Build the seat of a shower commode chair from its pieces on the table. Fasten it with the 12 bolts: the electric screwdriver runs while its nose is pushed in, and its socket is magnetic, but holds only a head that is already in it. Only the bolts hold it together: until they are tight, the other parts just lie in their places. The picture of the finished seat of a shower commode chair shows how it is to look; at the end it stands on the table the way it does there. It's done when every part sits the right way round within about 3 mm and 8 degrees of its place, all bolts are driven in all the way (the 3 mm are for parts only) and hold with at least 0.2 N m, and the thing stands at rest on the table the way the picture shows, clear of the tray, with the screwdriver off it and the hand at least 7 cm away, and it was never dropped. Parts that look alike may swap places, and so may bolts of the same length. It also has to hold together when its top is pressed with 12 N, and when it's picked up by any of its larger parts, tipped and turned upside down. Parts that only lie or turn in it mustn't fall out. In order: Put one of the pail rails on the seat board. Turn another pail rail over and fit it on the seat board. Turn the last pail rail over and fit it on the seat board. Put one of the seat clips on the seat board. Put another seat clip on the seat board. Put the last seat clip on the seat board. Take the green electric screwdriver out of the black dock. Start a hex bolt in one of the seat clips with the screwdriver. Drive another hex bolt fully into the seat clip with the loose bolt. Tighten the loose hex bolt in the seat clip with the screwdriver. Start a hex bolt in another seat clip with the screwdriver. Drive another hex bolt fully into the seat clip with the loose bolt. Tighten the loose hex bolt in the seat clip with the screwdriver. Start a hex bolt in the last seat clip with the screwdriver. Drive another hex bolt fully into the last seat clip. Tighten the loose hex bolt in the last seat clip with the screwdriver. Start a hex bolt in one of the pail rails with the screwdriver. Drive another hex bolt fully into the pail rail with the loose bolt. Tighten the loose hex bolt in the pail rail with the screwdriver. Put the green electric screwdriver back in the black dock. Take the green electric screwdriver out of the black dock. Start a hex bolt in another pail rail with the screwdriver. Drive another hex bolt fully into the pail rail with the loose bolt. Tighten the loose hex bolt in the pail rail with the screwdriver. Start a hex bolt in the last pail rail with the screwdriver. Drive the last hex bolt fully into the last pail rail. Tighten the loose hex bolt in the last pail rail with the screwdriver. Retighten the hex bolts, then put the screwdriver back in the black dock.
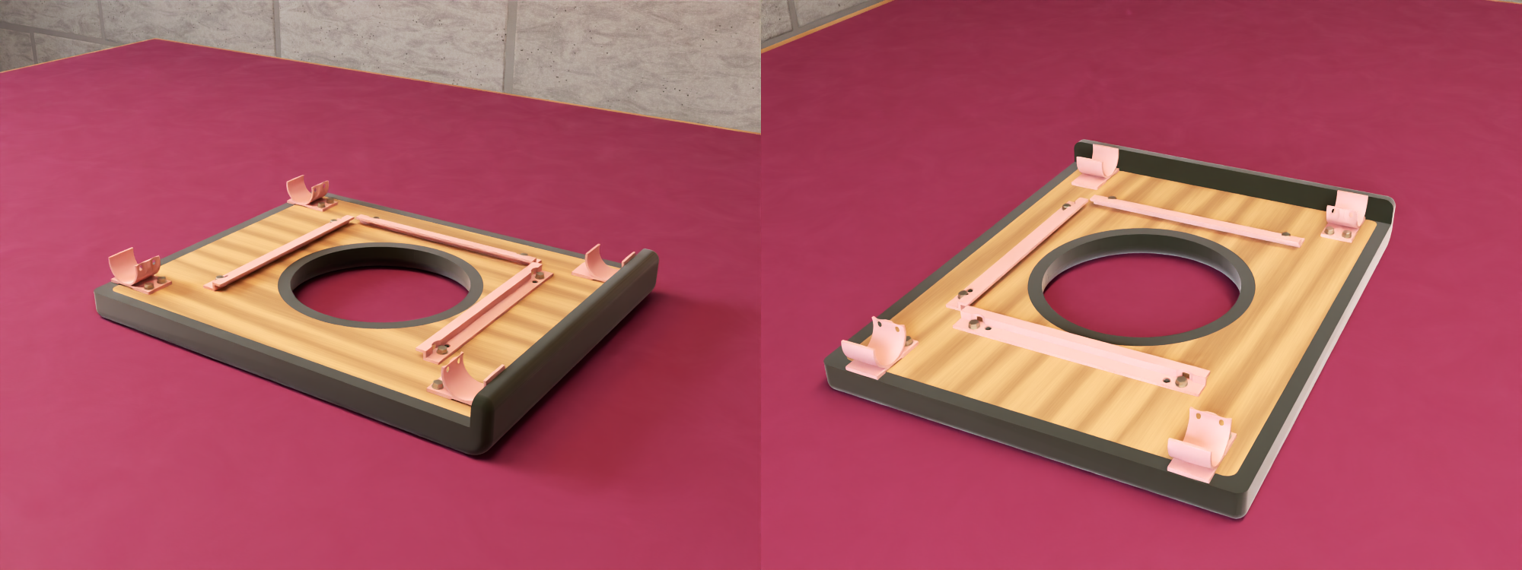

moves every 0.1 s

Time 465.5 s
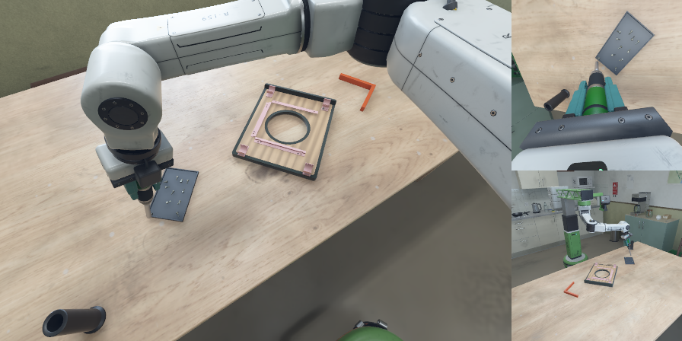C559 R442598299467594494571529565031e540534325 E469559

R518507505511468516500
R518508505513469516500
R518510505514470517500
R517511505516470517500
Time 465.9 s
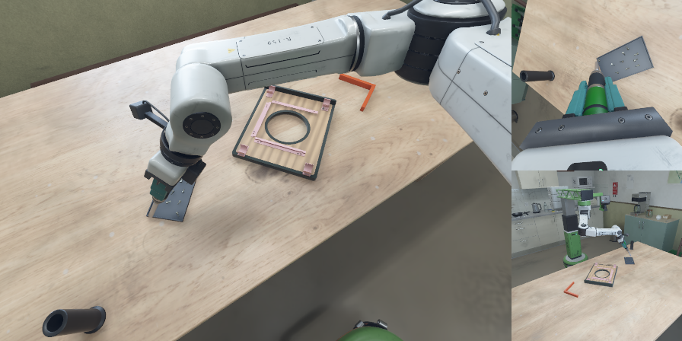C559 R450602301448585491526526593031e560542325 E469559

R516512505518471517500
R516513504519473518500
R515513504520474518500
R514513504521476518500
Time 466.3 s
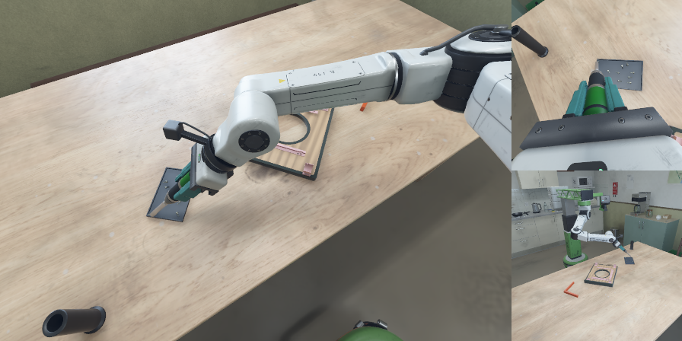C559 R456608303432572489483500599031e577551319 E469559

R513512505521478517500e529516485
R512511505520482515500
R510511504519485513500e524534475
R507509502516487512500
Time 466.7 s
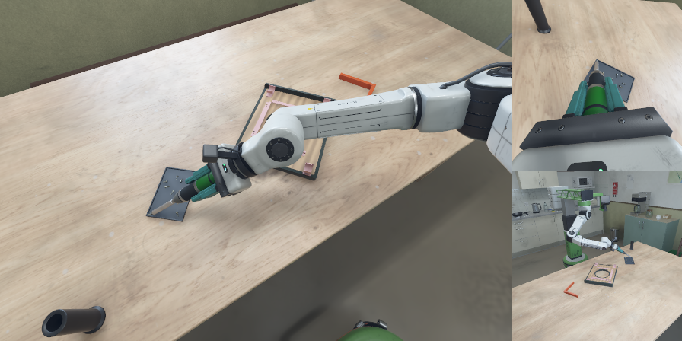C559 R461613305420559487461466586031e589560311 E469559

R505507502513489510500
R503507501509494506500
R501506499
R500504498501499501500
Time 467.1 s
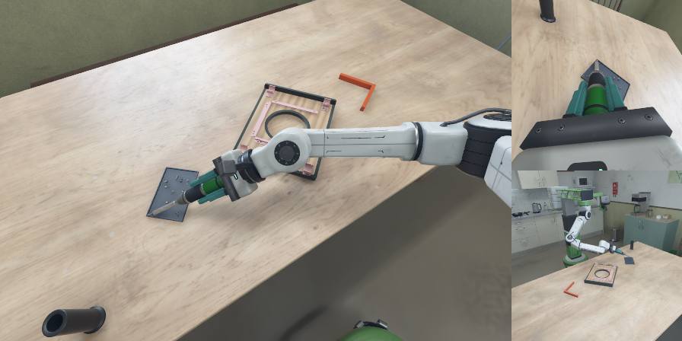C559 R462616305416553486457452576031e592571303 E469559

R500503499
R499501499
R498500499
R496500499
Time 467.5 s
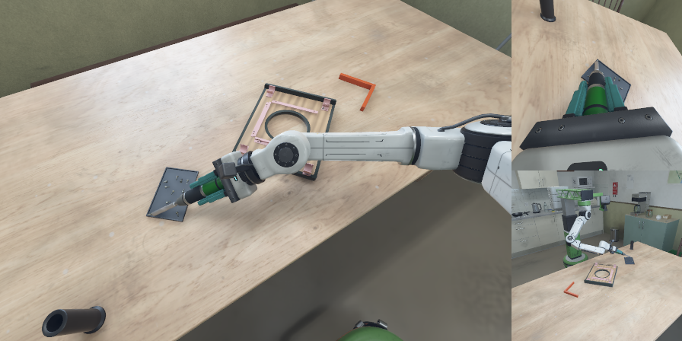C559 R462617305416552486457451576031e592573302 E469559

R495500498
R496499498498500499500
R497499498496501498500
R497500498490505498500
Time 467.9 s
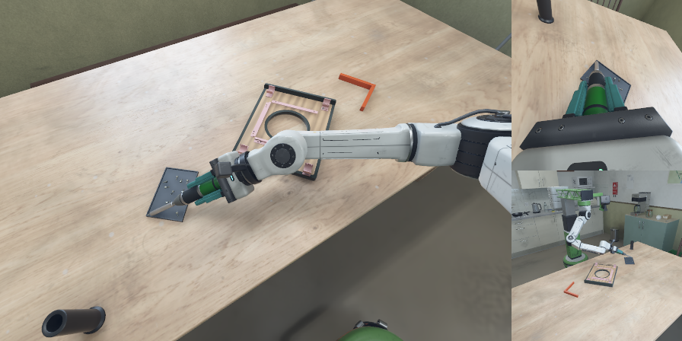C560 R465621306416553487458453578031e595576305 E469559

R497500497483509497500
R498500497476514496500
R498500497471517495500
R498500498468518495500
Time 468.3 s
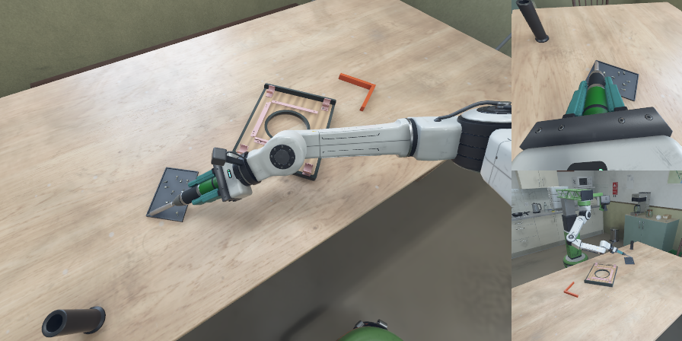C560 R465621306416553487474482595031e595573307 E469559

R498500498467519495500
R498500497467519495500
R498499498467519495500
R498499498467519495500
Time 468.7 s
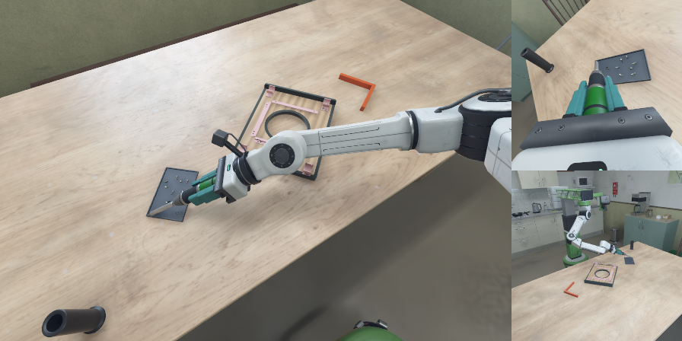C559 R460617305416552486503529596031e589565309 E469559

R498500498467519495500
R498499498468519495500
R497500498468519495500
R497499498467519495500
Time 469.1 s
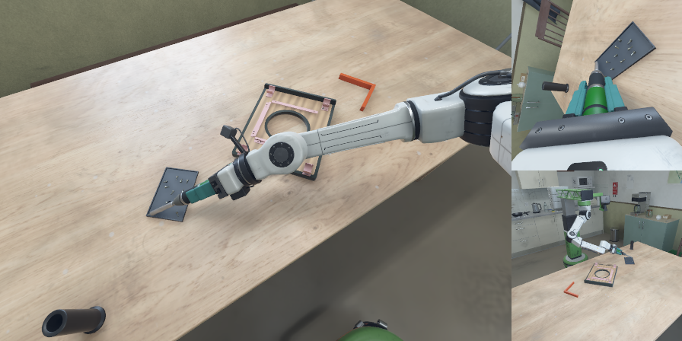C559 R460617305416552487531567568031e587559313 E469559

R498499498467519495500
R498499498467519495500
R497498497467519495500
R497498497469518495500
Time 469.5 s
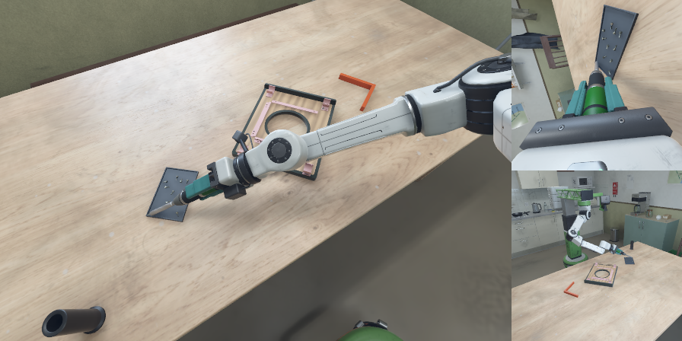C559 R460617305416552487550585519031e586554315 E469559

R497498498473516496500
R498498499480511497500
R498498499487506498500
R499496498494503499500
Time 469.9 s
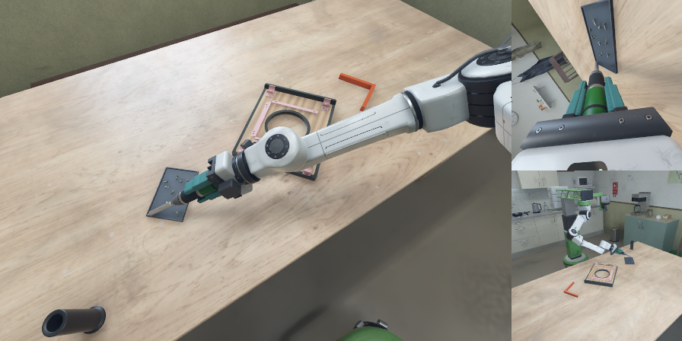C559 R460617305416553486554583485031e585552316 E469559

R501493498498501499500
R500487497500499494500
R496481496501499489500
R491479496502499485500
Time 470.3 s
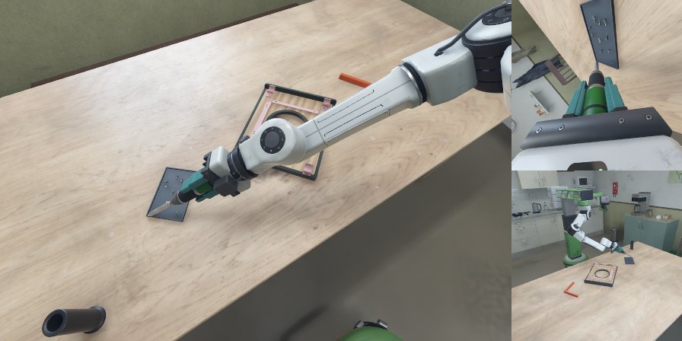C559 R459612304421560486561577484031e577535323 E469559

R486480495503500482500
R483480494503500481500
R481480494504500481500
R485484496503500484500
